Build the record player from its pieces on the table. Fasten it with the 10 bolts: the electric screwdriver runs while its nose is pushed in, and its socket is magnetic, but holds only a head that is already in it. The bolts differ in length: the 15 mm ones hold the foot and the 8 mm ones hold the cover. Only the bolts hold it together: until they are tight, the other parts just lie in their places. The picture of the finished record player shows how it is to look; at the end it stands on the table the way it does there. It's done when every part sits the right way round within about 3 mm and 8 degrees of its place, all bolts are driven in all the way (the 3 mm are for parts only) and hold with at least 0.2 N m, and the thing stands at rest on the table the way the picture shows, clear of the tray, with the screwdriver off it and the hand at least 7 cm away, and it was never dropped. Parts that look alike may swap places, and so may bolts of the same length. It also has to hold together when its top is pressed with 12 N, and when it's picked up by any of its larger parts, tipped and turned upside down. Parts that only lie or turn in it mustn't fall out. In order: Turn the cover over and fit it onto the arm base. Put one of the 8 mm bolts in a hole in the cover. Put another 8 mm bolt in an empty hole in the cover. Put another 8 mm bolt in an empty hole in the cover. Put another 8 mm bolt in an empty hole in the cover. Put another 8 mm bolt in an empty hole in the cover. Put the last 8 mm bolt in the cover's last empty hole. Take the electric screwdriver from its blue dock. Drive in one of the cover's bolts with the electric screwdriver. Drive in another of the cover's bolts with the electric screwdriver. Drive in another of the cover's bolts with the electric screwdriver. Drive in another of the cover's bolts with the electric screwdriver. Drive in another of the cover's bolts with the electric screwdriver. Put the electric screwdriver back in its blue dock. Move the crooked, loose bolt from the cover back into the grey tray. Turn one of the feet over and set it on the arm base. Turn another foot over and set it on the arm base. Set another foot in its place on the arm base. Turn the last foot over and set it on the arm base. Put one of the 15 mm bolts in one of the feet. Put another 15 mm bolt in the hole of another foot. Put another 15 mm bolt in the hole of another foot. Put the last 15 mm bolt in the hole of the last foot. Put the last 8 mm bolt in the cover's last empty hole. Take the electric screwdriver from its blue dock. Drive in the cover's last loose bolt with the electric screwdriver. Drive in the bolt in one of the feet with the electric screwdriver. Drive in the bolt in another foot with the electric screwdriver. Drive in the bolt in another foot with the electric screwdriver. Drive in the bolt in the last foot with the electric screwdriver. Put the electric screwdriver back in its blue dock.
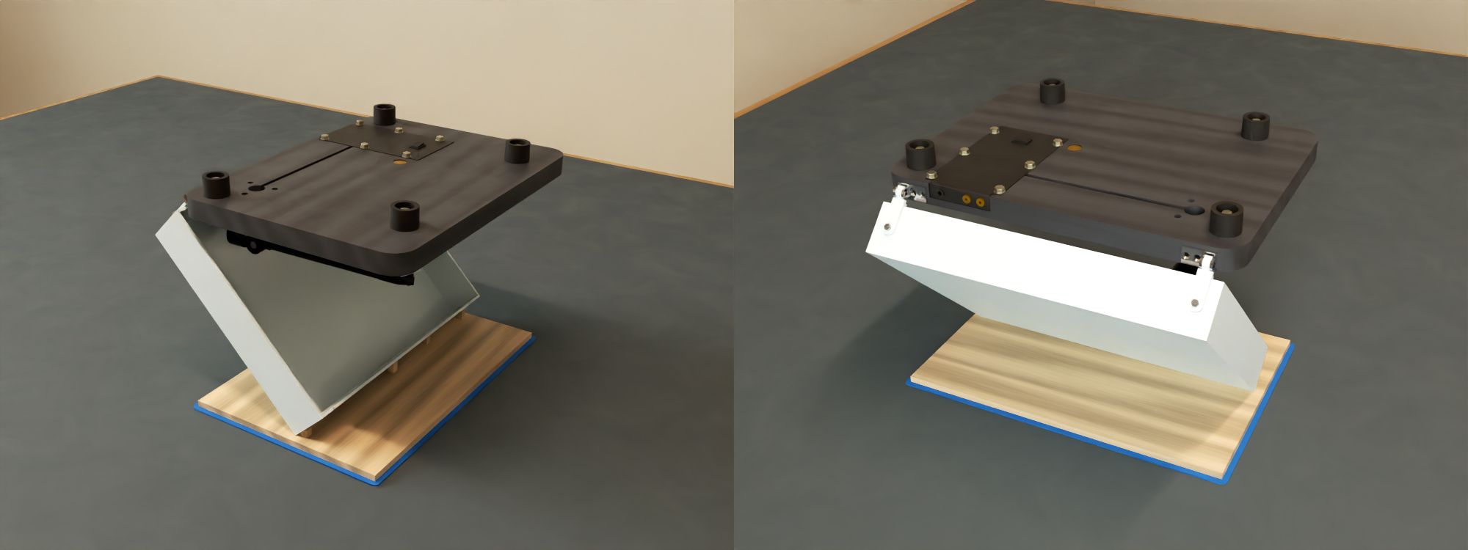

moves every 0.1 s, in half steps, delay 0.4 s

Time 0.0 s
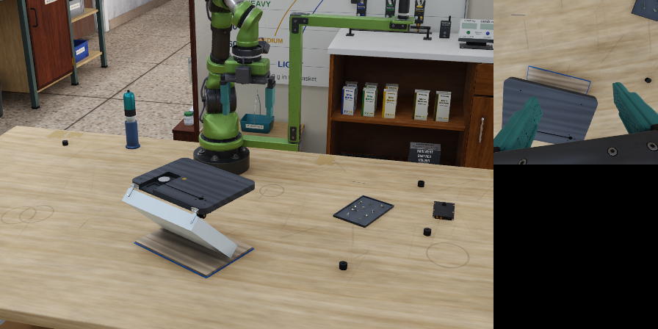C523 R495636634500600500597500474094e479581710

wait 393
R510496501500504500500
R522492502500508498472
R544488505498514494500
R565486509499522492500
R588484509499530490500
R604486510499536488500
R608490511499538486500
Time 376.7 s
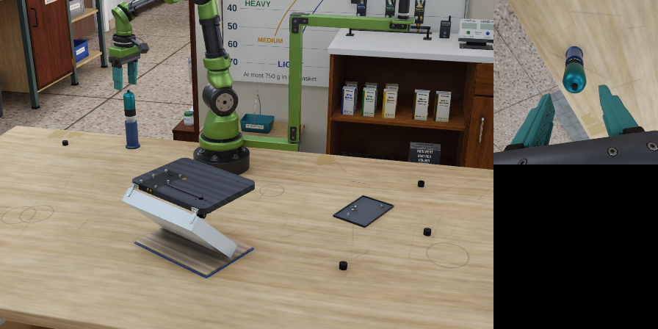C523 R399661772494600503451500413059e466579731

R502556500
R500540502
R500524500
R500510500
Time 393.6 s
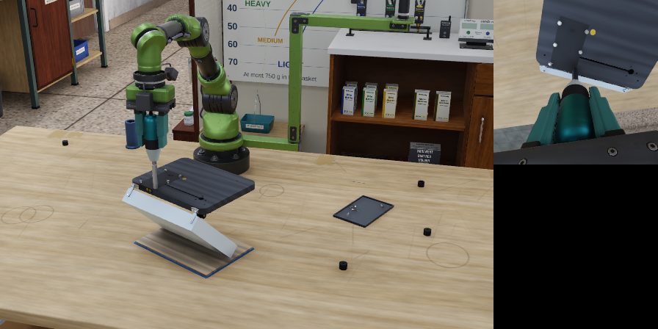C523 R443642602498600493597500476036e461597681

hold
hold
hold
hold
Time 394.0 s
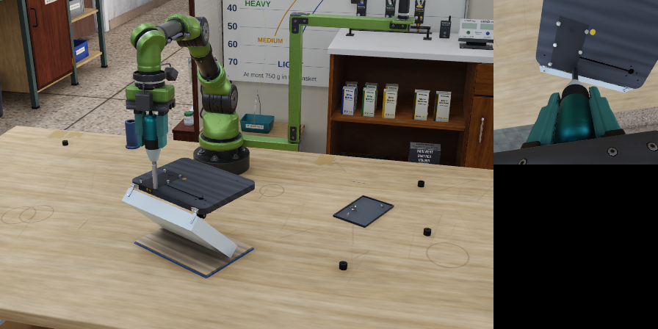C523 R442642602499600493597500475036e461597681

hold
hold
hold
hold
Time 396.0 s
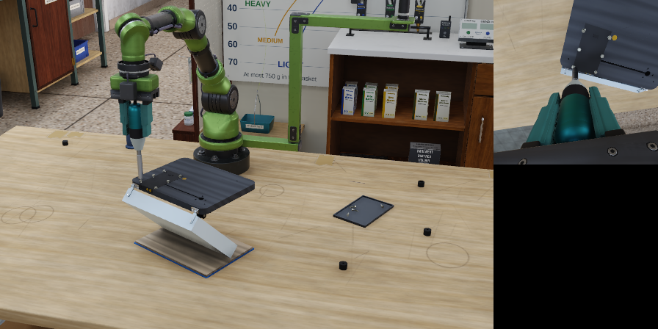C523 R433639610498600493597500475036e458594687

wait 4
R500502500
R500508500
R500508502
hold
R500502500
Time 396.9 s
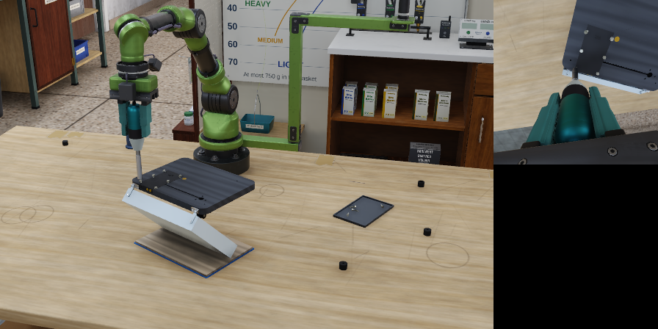C523 R433639610498600493597500475036e458593687

R500502500502500500500
hold
hold
hold
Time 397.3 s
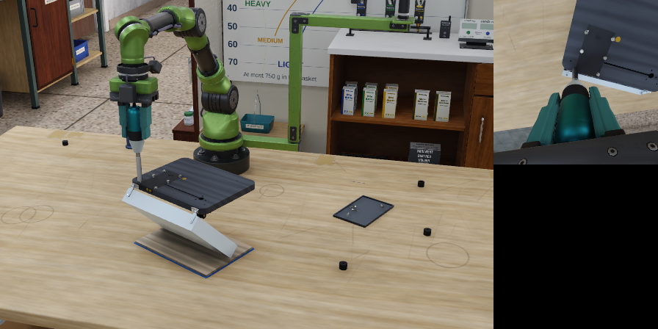C523 R432640610498600493597500475036e458593688

hold
R500500500
R502500498
hold
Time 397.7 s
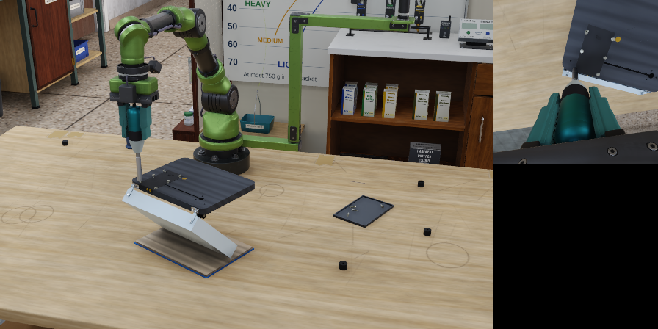C523 R432640610498600493597500475036e458593687

R504500498
R506500496
hold
R504502498
hold
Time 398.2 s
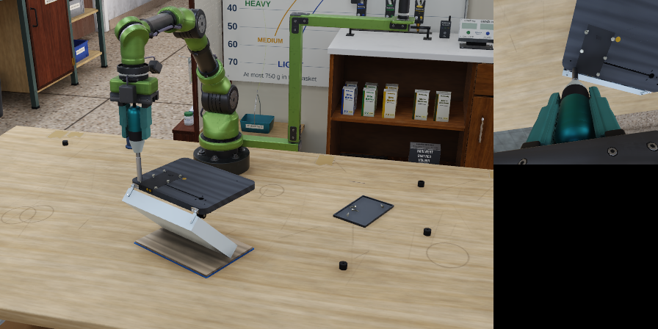C523 R433640610498600494597501475036e458593687

hold
hold
hold
hold
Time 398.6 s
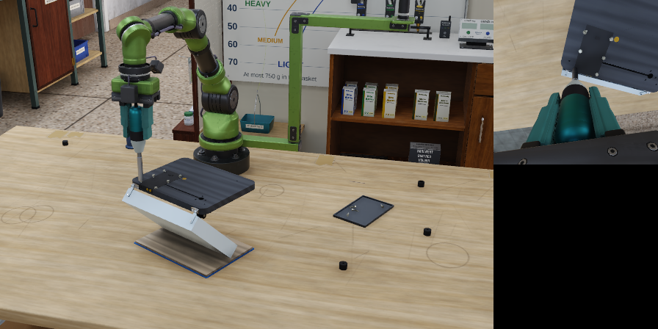C523 R434640610498600494597501475036e458594687

hold
hold
hold
hold
R500502500
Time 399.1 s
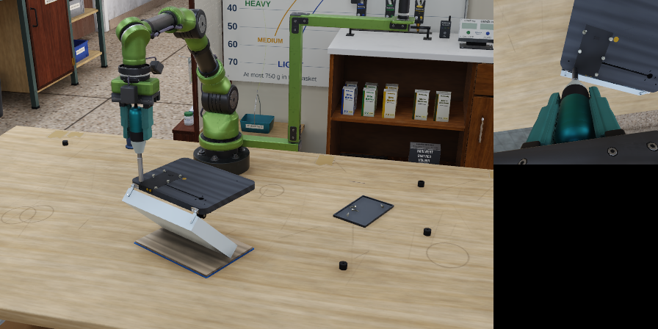C523 R433640610498600494597500475036e458593687

R500504500
R500506500
R500508500
R500510500
hold
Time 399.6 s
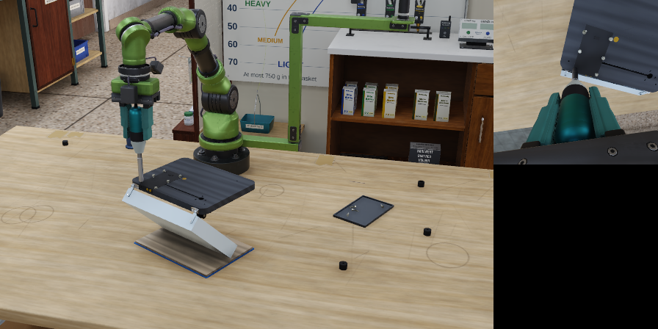C523 R433640610498600494597500475036e458593687

hold
hold
R500508500
hold
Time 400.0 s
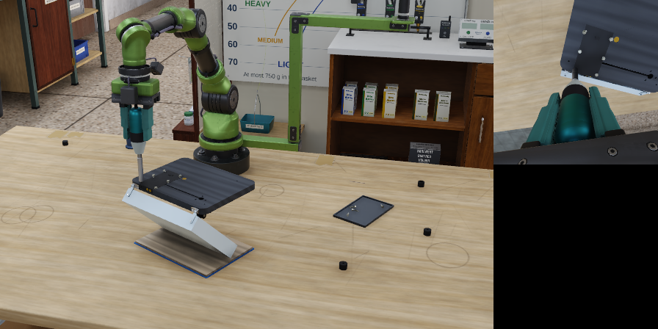C523 R433641610498600494597500475036e458593687

hold
R500508500
hold
R500508500
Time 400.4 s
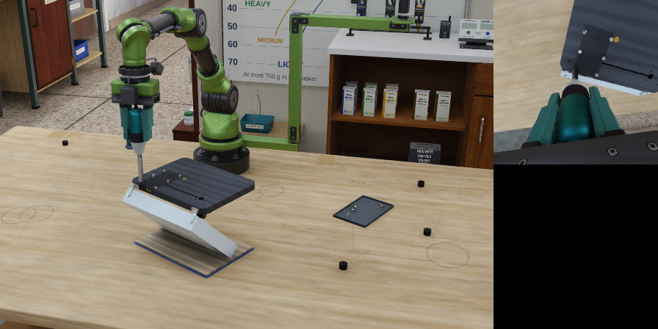C523 R433641610498600494597500475036e458593687

hold
hold
R498508500
hold
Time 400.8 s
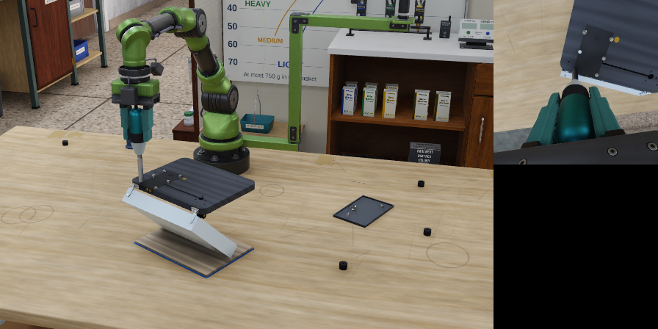C523 R433641610498600493597500475036e458593687

hold
R500508500
hold
R500508500
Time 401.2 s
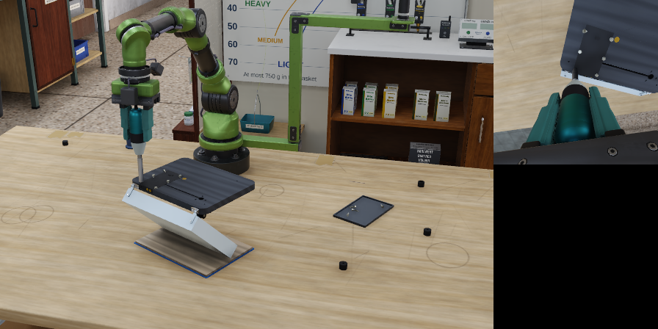C523 R433641610498600493597500475036e458593687

hold
hold
hold
hold
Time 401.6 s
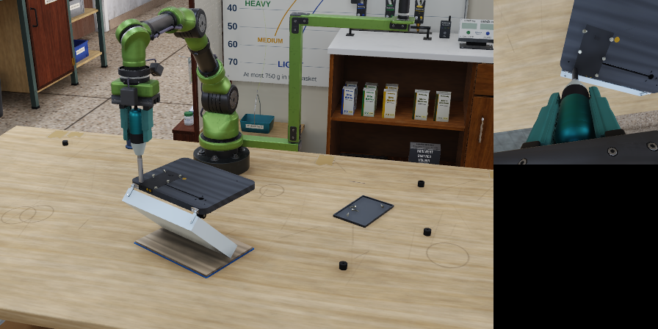C523 R433642610498600493597500475036e458593687

R500508500
hold
R500508500
hold
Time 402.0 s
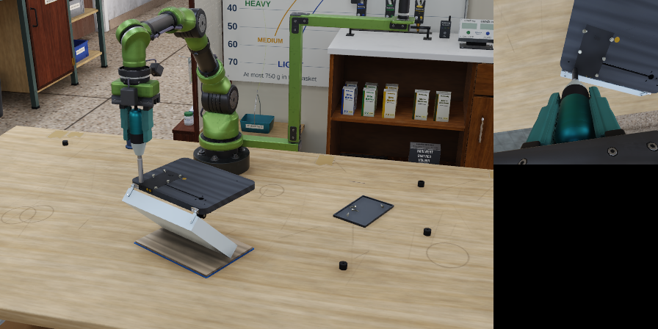C523 R433642610498600493597500475036e458593687

hold
hold
hold
hold
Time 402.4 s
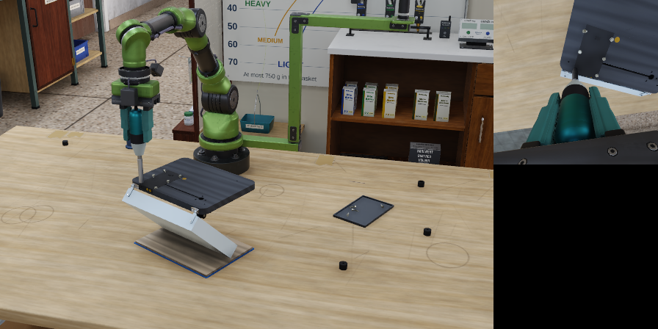C523 R433642610498600493597500475036e458593687

hold
hold
hold
hold
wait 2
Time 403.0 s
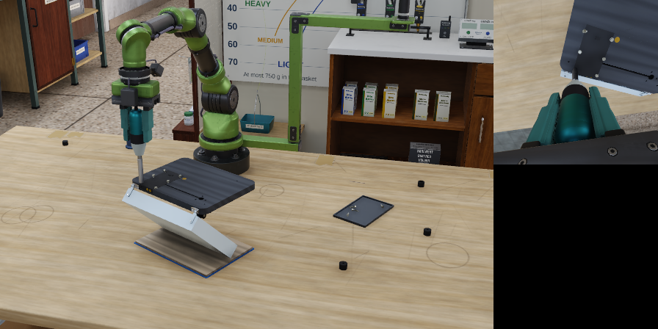C523 R433642610498600493597500475036e458593687

hold
R500504500
R500498500
R500492500
R500488500
R508484499
R518484499
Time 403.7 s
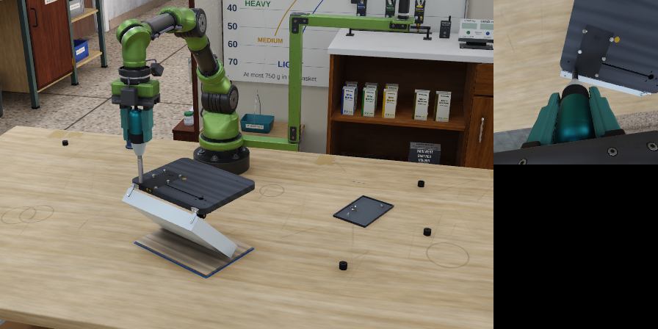C523 R433642610498600493597500475036e458593687

R538488499
R560488499
R564492497
R552500498
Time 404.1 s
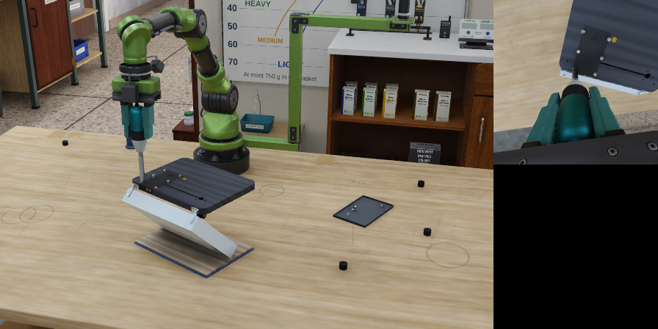C523 R435639610498600494597500475036e458593687

R532504501
R514504501
R502502500
hold
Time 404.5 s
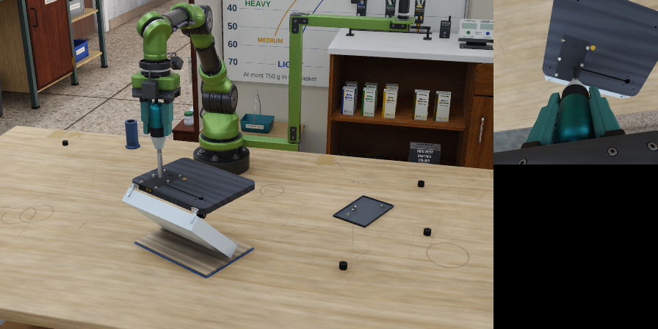C523 R446638609498600494597500475036e463592688

hold
hold
hold
hold
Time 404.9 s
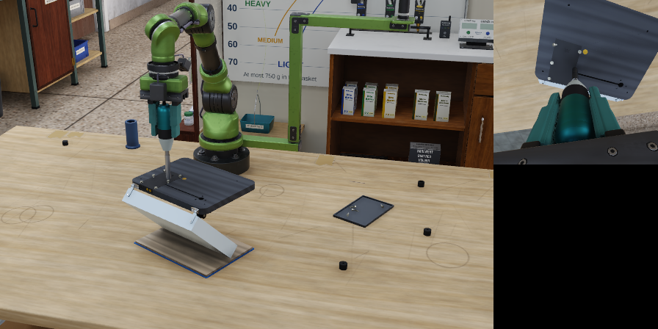C523 R449639609498600494597500475036e464591689

hold
hold
hold
R500498498
R498498498
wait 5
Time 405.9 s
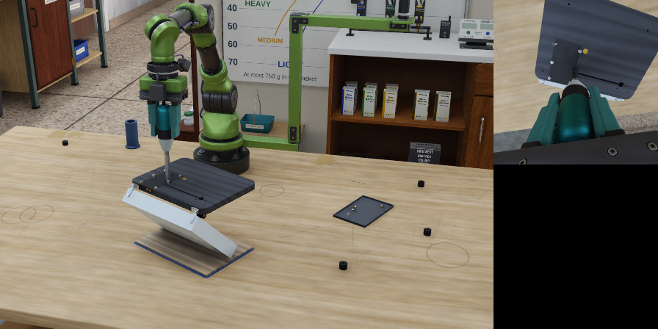C523 R449639609498600494597500475036e464591689

R500500500
R500504500
R500508500
hold
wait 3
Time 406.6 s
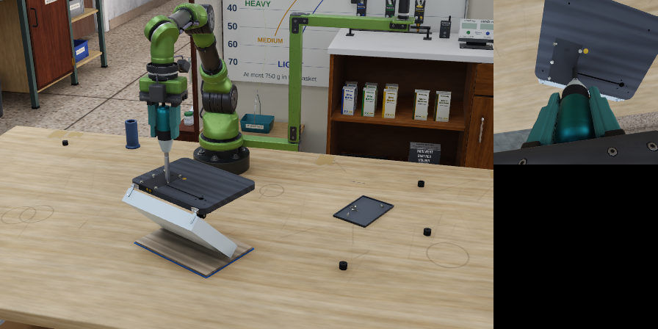C523 R449640609498600494597500475036e464591689

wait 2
R500504500
hold
R500506500
hold
R500506500
R500506500
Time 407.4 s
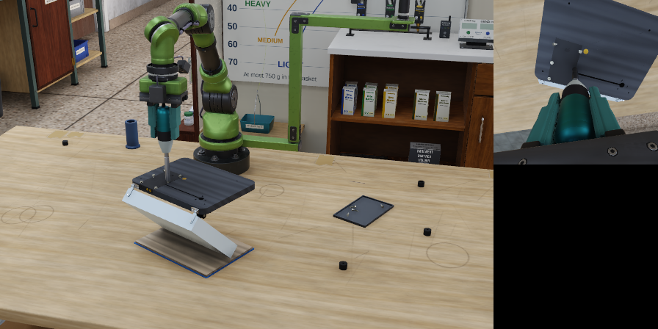C523 R449640609498600494597500475036e464591689

hold
R502506500
R500506500
hold
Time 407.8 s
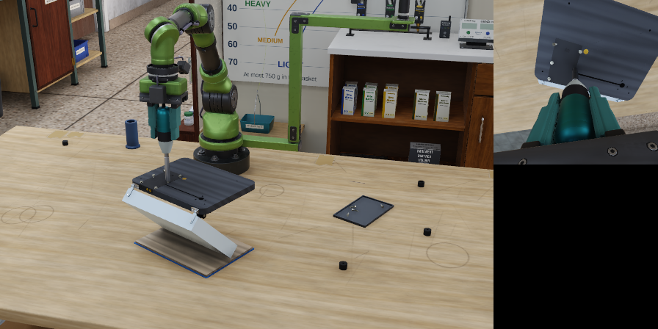C523 R449640609498600494597500475036e464591689

hold
hold
hold
hold
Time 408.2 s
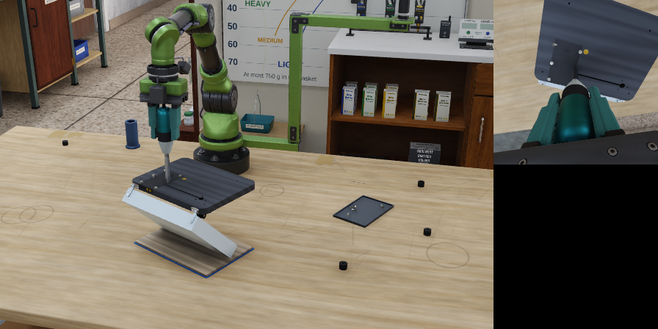C523 R449641609498600494597500475036e464591689

R500506500
hold
R500506500
R500508500
